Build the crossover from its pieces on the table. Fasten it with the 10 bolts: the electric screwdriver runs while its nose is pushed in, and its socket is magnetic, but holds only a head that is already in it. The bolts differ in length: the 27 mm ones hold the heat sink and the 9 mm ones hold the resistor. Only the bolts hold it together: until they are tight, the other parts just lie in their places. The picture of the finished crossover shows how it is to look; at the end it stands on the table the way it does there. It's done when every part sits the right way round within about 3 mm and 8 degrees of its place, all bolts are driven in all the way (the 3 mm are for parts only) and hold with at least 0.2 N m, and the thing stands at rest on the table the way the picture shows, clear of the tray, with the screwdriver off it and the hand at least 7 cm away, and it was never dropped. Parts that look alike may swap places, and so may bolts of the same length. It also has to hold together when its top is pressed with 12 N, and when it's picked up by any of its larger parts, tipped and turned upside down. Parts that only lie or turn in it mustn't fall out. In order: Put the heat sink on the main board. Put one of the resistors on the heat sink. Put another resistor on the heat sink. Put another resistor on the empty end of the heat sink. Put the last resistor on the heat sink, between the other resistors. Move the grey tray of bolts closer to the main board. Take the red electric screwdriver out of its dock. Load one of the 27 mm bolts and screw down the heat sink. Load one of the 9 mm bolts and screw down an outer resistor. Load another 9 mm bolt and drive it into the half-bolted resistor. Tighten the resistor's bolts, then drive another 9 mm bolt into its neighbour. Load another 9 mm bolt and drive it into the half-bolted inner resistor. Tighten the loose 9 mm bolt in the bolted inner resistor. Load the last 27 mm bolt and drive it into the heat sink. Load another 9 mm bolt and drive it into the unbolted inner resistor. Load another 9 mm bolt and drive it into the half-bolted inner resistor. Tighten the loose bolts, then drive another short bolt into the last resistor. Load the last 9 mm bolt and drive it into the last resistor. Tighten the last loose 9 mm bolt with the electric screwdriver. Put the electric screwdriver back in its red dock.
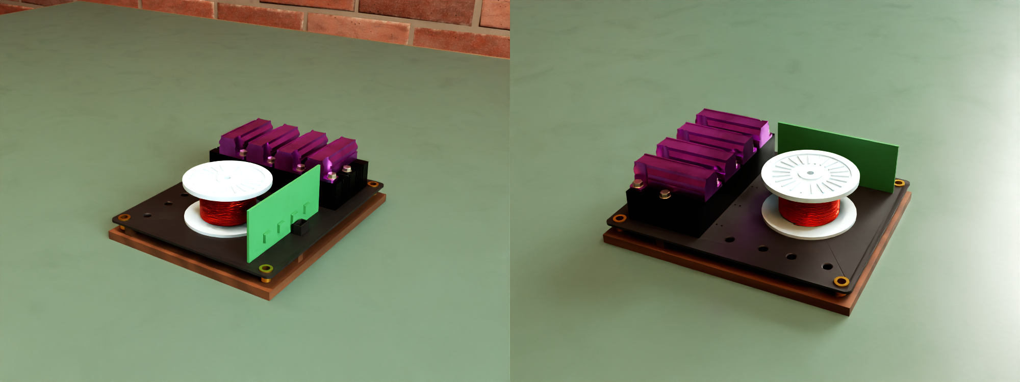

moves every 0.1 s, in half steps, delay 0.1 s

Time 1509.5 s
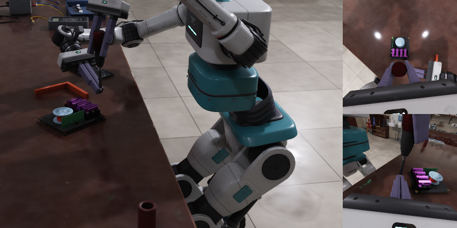C525 R448675669555549432423499437002e465658767 L445643666482592465413502550037e497571625

L500500500501510503500
hold
hold
hold
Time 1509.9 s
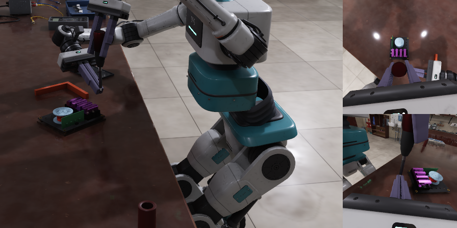C525 R448675669555549432423499437002e465658767 L445643666480592466415501553037e497571624

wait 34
R500500500500500500514
R500500500500500500508
hold
hold
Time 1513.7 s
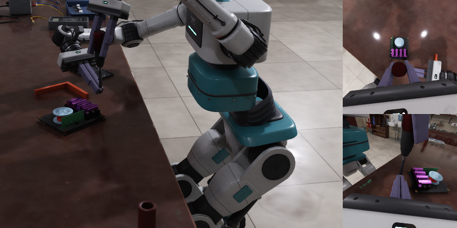C525 R448675669555549432423499437002e465658767 L445643666480592466415502553037e497571624

hold
hold
hold
hold
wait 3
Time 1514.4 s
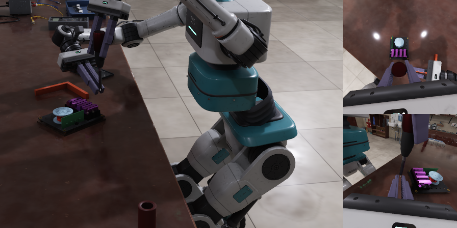C525 R448675669555549432423499437010e465658767 L445643666480592466415501553037e497571624

hold
hold
hold
hold
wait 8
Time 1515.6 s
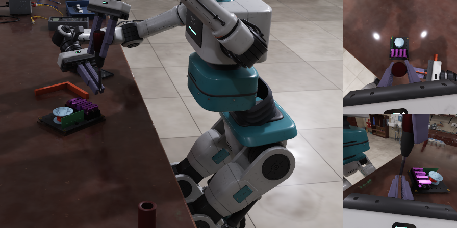C525 R448675669555549432423499437010e465658767 L445643666480592466415501553037e497571624

hold
hold
hold
hold
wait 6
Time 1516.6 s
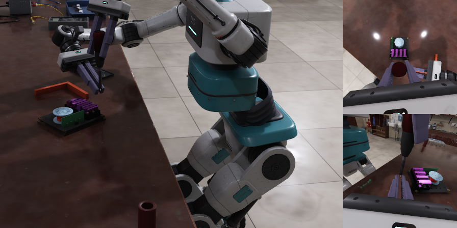C525 R448675669555549432423499437010e465658767 L445643666480592466415501553037e497571624

hold
hold
hold
hold
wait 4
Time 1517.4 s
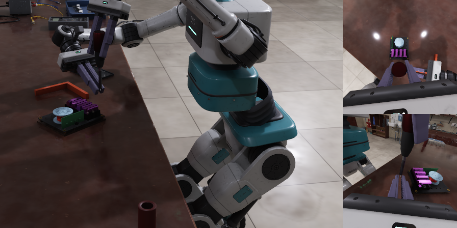C525 R448675669555549432423499437010e465658767 L445643666480592466415501553037e497571624

hold
hold
hold
hold
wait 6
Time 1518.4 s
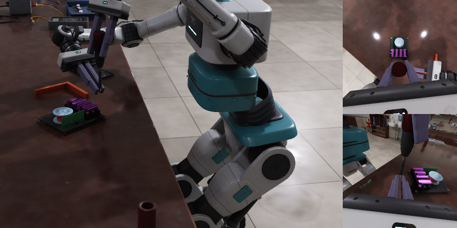C525 R448675669555549432423499437010e465658767 L445643666480592466415501553037e497571624

hold
hold
hold
hold
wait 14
